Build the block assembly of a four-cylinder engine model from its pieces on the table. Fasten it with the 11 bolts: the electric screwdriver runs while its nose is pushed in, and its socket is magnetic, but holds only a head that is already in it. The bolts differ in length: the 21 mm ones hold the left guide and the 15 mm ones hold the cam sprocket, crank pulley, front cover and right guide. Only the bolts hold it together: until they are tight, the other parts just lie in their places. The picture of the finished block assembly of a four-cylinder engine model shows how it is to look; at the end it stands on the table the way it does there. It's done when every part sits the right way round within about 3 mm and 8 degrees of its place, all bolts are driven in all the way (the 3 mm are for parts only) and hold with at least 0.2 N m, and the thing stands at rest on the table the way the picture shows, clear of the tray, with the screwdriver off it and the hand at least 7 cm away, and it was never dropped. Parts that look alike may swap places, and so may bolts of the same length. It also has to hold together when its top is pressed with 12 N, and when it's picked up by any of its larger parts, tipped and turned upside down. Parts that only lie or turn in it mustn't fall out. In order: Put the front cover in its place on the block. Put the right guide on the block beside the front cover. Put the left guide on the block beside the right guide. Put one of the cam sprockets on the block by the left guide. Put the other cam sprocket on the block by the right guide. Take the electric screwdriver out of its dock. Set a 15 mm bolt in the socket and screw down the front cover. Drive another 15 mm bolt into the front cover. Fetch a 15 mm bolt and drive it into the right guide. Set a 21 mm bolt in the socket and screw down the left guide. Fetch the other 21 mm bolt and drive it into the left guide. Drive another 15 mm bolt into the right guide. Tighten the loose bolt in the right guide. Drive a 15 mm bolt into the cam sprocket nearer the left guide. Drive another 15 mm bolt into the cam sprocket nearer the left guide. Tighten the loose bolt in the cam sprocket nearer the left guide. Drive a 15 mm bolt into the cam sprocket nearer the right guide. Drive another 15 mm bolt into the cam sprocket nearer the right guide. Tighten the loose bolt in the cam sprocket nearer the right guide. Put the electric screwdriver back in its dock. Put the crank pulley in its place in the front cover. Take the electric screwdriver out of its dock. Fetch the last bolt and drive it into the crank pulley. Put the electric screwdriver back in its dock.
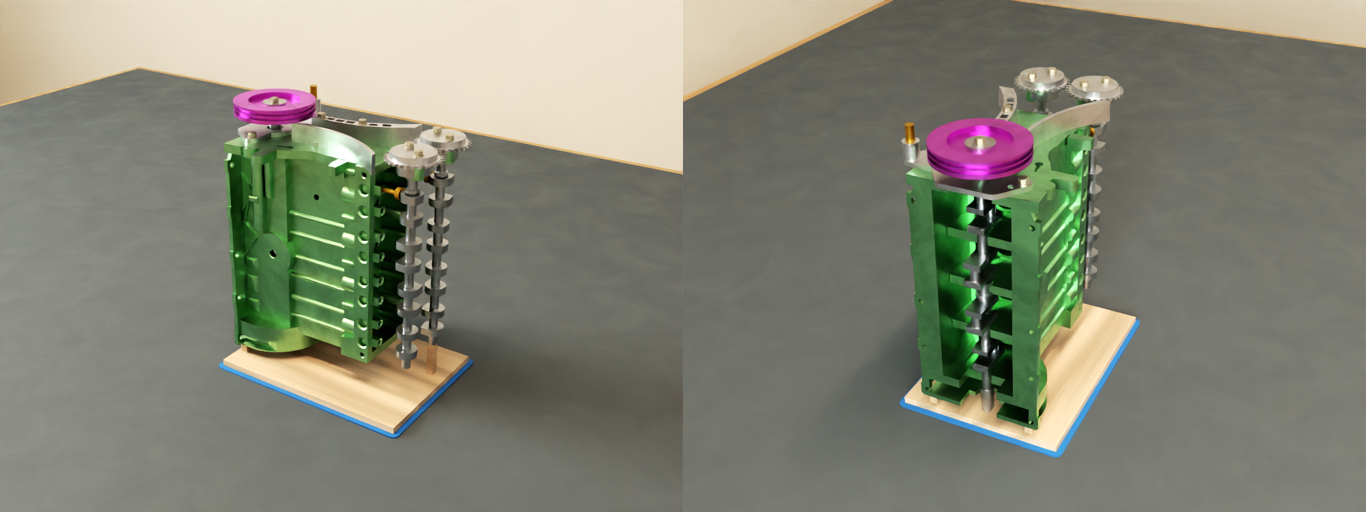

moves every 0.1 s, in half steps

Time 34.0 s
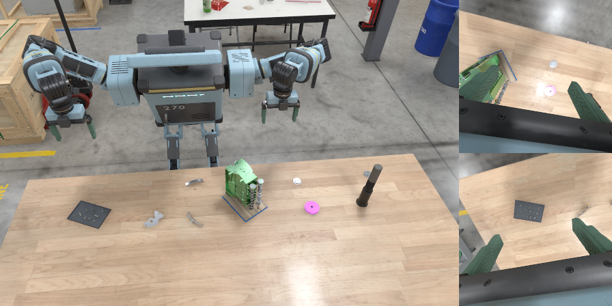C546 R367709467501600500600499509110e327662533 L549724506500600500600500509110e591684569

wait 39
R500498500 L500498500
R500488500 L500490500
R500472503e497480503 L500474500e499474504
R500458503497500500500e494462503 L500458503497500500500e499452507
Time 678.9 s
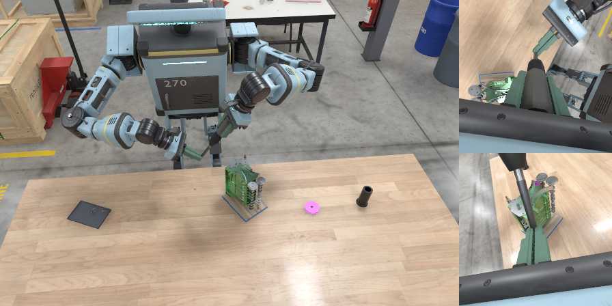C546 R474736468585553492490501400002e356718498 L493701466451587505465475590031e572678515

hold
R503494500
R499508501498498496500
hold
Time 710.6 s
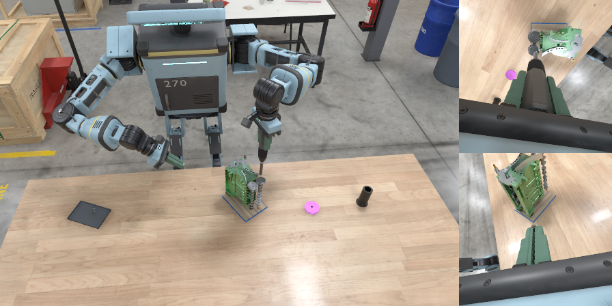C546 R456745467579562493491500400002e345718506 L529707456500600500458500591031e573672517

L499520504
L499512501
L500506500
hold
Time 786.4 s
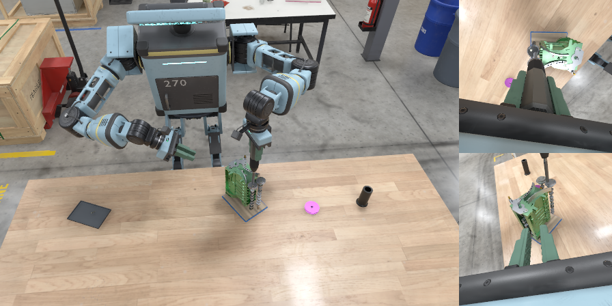C546 R468734468586550493491500400016e351721503 L522714450500600500458500591031e567673511

L500512500
hold
hold
hold
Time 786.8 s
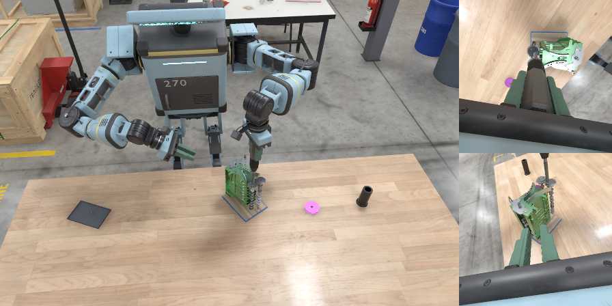C546 R468734468586550493491500400016e351721503 L522714450500600500458500591031e567673511

hold
hold
L500512500
hold
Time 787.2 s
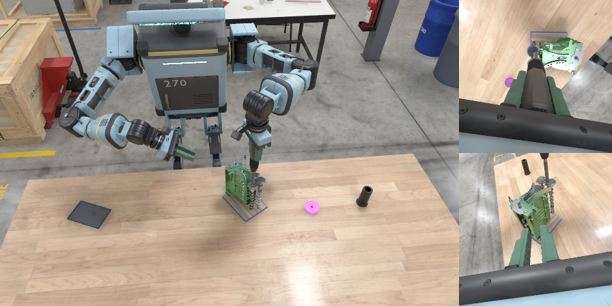C546 R468734468586550493491500400016e351721503 L522714450500600500458500591030e567673511

hold
hold
hold
L501512499
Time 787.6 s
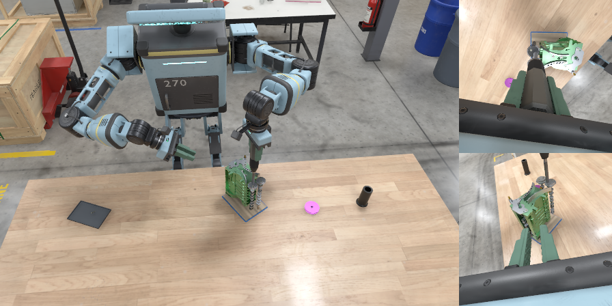C546 R468734468586550493491500400016e351721503 L522714450500600500458500591031e567673511

hold
hold
hold
hold
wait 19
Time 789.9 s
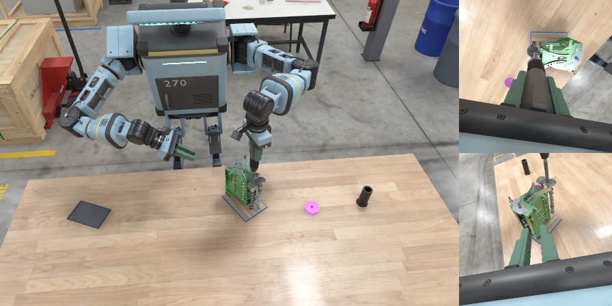C546 R468734468586550493491500400016e351721503 L522714450500600500458500591031e567674511

hold
hold
hold
hold
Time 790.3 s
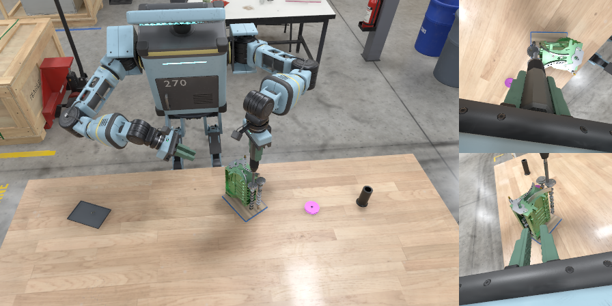C546 R468734468586550493491500400016e351721503 L522714450500600500458500591031e567674511

hold
hold
hold
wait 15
L500508500
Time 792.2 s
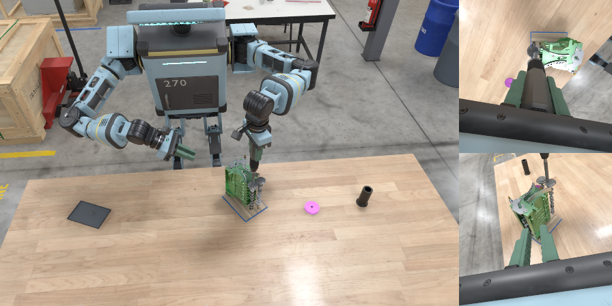C546 R468734468586550493491500400016e351721503 L522714450500600500458500591031e567674511

L501504499
L503494500
L503484500
L501472496
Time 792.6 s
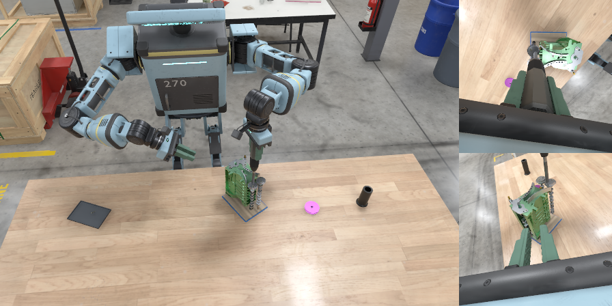C546 R468734468586550493491500400016e351721503 L522713450500600501458499591031e567673511

L500458492
R499500501 L498468487
L498488485
L498508485
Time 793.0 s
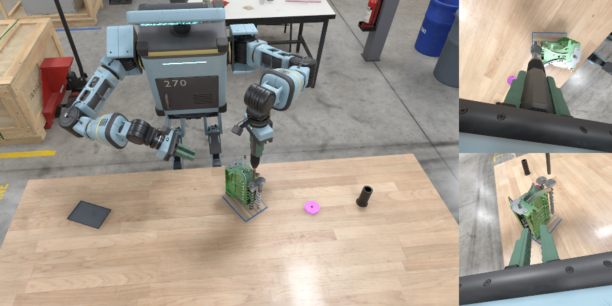C546 R467733468586550492491500400016e351721503 L522707447500600500458500591031e564670510

L500518489
L500518494
L499512499
hold
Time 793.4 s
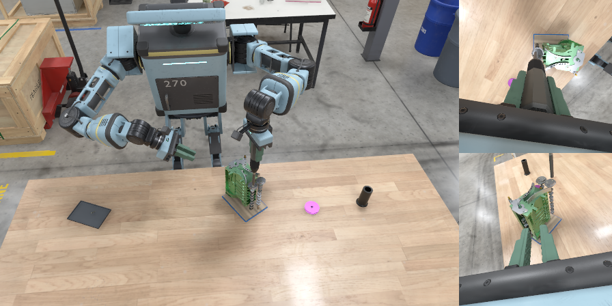C546 R468733468586550493491500400016e351721503 L522711446500600500458500591031e563672509

hold
hold
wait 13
L501502501
L501506501
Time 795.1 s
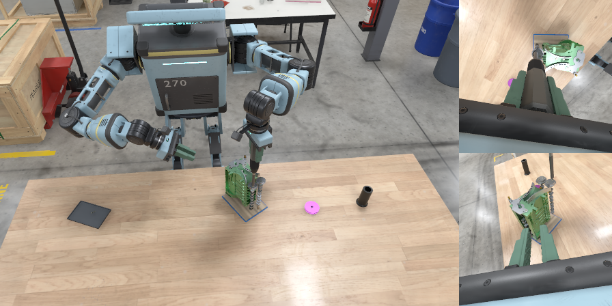C546 R468734468586550493491500400016e351721503 L522711446500600500458500591031e563672509

L501508501
L499506501
L497502500
L494504500
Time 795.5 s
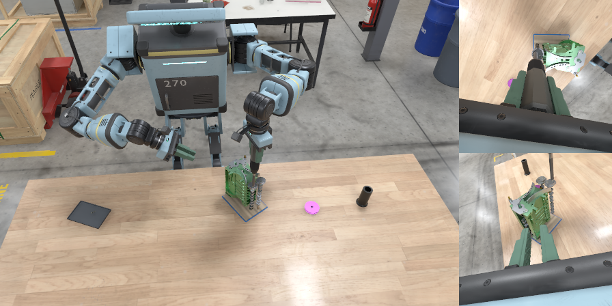C546 R468733468586550493491500400016e351721503 L522712446500600500458500591031e563672509

L499504499
L506502500
L504502501
L499502504
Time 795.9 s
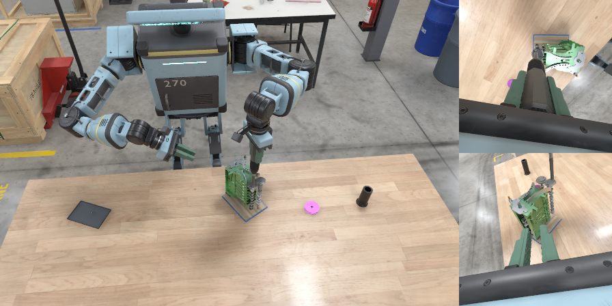C546 R467734468586550493491500400016e351721503 L522712446499600500458500591031e564673509

L494502500
L497500494
L500502494
L503502500
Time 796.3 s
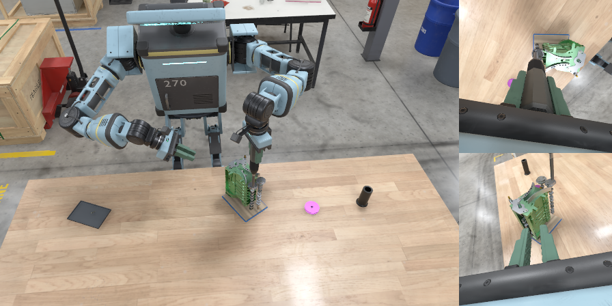C546 R467734468586550493491500400016e351721503 L522712446500600501458499591031e563673509

L503502503
hold
hold
hold
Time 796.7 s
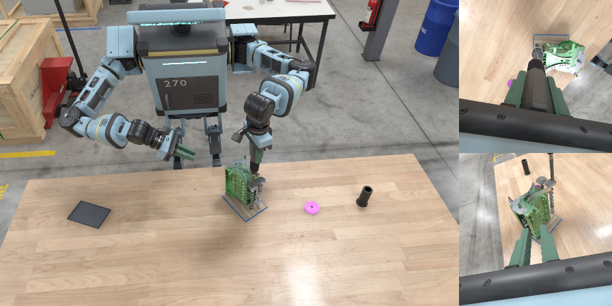C546 R468733468586550493491500400016e351721503 L522713446500600500458500591031e564673509

hold
hold
L500504500
L500508500
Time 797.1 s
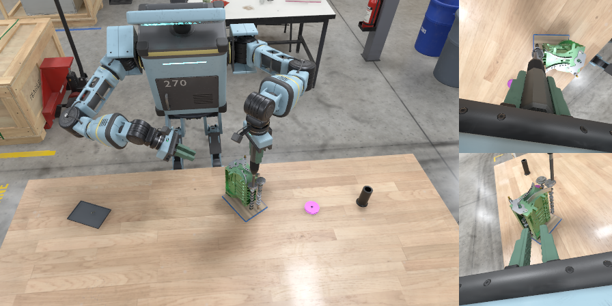C546 R467733468586550493491500400016e351721503 L522713446500600500458500591031e564673509

hold
L500508500
hold
hold
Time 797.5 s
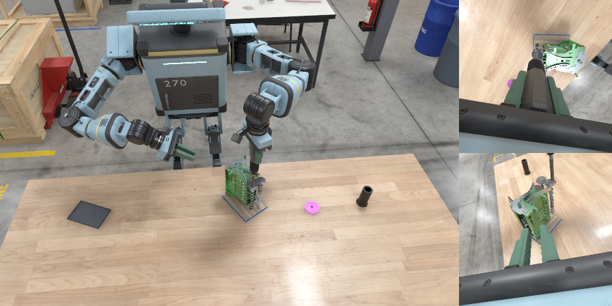C546 R467734468586550493491500400016e351721503 L522713446500600500458500591031e564673509

hold
hold
Le501514499
L500508500
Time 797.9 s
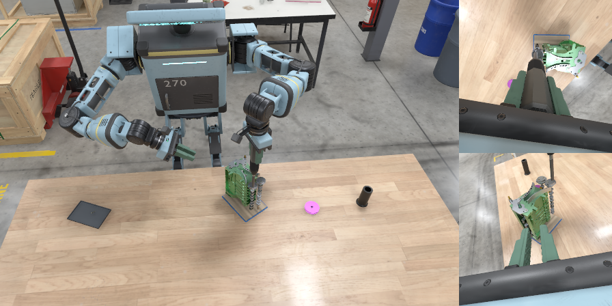C546 R467734468586550493491500400016e351721503 L522713446500600500458500591031e564674509

L500510500
hold
hold
L501510499
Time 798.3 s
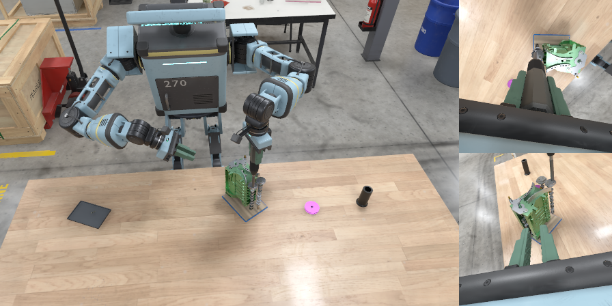C546 R467733468586550493491500400016e351721503 L522714446500600500458500591031e564675509

hold
hold
L500508500
L500510500
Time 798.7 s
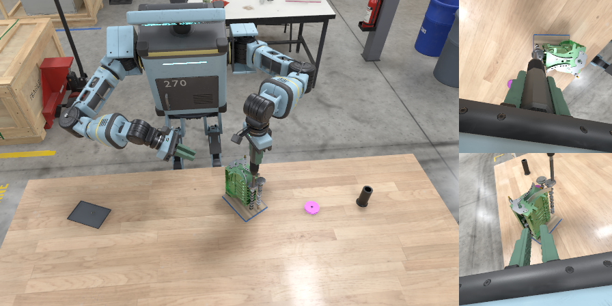C546 R467734468586550493491500400016e351721503 L522714446500600500458500591031e564675509

hold
hold
L501510499
hold
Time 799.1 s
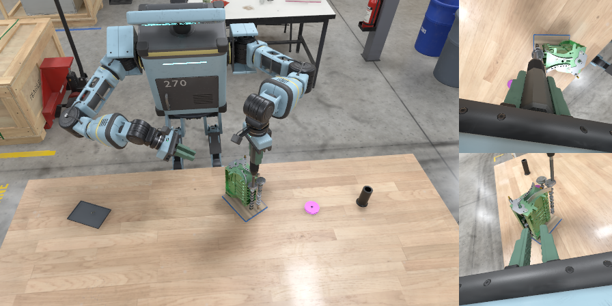C546 R467734468586550493491500400016e351721503 L522714446500600500458500591031e564675509

hold
L500510500
hold
hold
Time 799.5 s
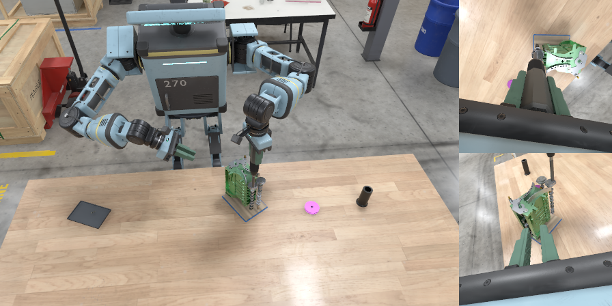C546 R467733468586550493491500400016e351721503 L522714446500600500458500591031e564675509

hold
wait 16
L500512500
hold
hold
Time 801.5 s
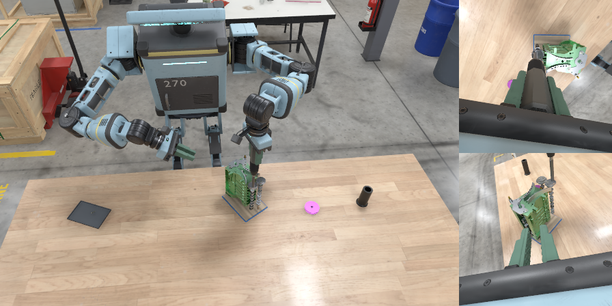C546 R467733468586550493491500400016e351721503 L522714446500600500458500591031e564675509

hold
hold
hold
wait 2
L501510499
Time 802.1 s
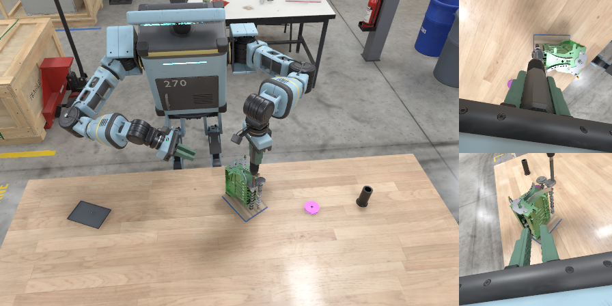C546 R467734468586550493491500400016e351721503 L522714446500600500458500591031e564675509

L501506499
L500500500
L500488500
L500478500
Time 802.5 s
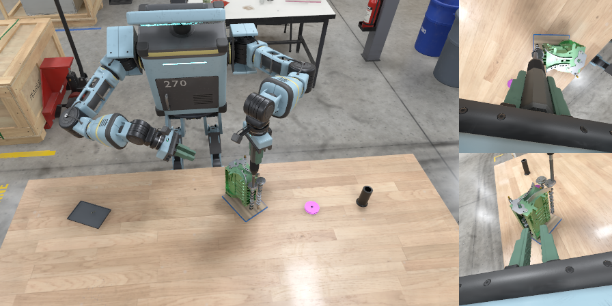C546 R468734468586550493491500400016e351721503 L522713446500600500458500591031e564675509

L500466500
L500458500
L499470501
L499482501
